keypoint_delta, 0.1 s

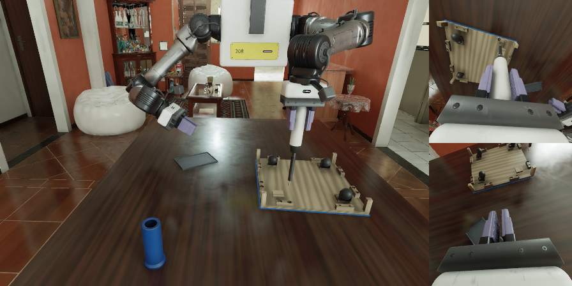R -76 295 827, 84 51 -17, -19 0 -98, 9. L 214 210 629, -1 100 -3, -100 -1 2, 30. Base. Camera 466, 0 39 92, 100 -1 0

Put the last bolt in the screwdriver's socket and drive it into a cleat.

R500500500500500504498500495 L505528495529500498472500499 B500500500
